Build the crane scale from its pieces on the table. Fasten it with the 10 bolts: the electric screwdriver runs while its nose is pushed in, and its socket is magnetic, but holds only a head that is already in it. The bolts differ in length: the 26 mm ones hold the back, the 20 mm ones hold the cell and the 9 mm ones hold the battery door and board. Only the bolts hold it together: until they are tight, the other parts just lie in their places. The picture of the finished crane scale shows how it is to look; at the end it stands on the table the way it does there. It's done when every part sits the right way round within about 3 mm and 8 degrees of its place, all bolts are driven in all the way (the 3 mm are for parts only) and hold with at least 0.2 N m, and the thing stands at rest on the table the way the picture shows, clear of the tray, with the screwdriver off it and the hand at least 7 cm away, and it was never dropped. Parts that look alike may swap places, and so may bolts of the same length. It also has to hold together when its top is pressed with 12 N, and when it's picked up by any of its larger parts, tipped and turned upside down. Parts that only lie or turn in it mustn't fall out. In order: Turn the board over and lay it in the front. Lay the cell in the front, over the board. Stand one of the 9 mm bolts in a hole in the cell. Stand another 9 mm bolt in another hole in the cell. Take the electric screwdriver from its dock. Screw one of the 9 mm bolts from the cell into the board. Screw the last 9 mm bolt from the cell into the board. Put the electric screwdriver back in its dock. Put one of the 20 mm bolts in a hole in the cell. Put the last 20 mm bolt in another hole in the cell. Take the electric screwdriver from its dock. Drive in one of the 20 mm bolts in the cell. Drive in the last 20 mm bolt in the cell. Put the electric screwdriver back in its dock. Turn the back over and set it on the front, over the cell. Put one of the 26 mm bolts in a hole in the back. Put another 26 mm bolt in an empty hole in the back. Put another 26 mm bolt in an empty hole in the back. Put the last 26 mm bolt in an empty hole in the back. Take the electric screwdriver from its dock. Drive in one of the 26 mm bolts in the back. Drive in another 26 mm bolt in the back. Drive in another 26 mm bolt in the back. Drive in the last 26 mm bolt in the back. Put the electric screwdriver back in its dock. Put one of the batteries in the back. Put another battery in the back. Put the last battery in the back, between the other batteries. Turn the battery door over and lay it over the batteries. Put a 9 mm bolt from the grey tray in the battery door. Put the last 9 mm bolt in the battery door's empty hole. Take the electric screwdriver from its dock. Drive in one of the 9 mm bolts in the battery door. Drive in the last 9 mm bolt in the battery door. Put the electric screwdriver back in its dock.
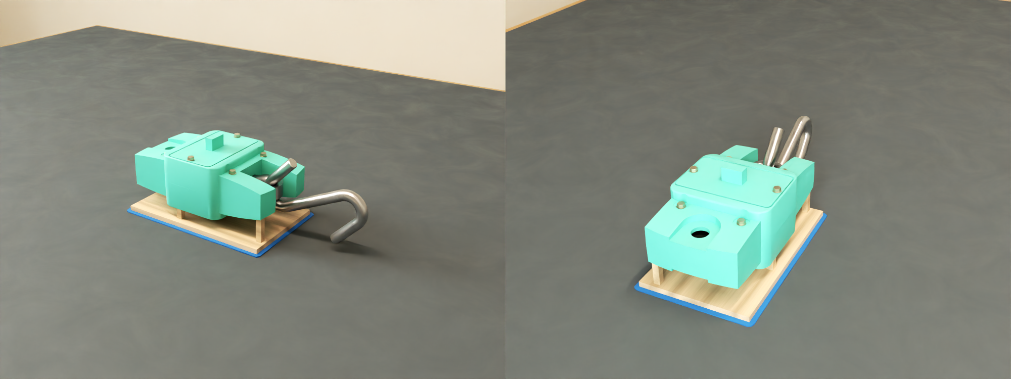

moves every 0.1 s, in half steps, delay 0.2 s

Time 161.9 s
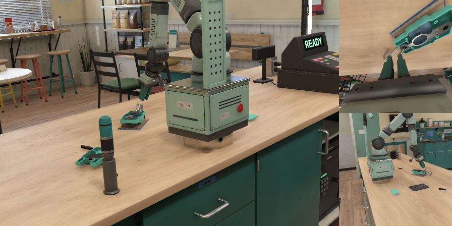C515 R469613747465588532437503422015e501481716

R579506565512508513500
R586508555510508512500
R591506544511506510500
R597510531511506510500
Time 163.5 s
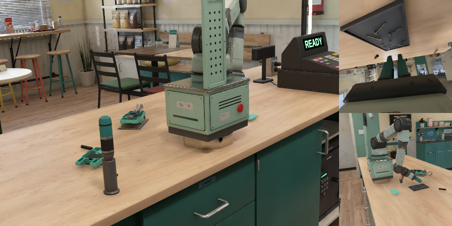C515 R539626759448559562423500436015e572510739

R503518499
R502510501
hold
hold
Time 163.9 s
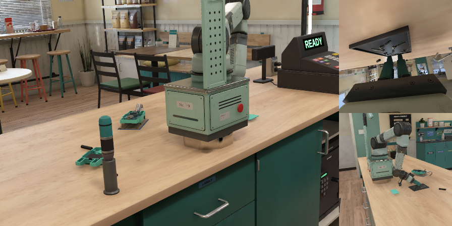C515 R541631757448558563423500436015e576517740

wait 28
R500500500500500500503
hold
hold
R500504500500500500495
R499508502
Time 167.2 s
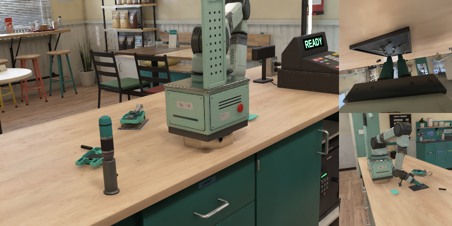C515 R541631758448558563423500436018e576518740

R499508502
R499508502
R500508500
R500508500
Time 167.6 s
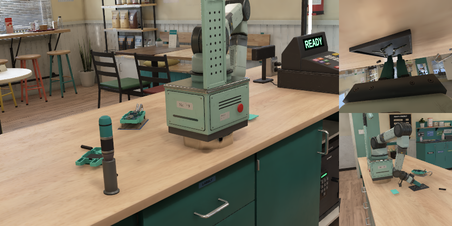C515 R541632758448558563423500436013e576519740

R500506500
R500504500
R501504503
R501506503
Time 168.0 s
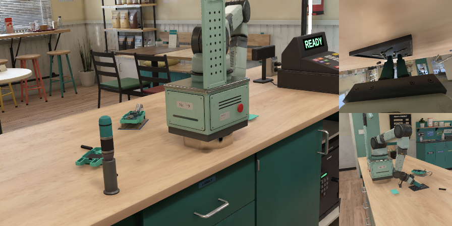C515 R541634758448558563423500436013e576520741

R501500498
R499500497
hold
hold
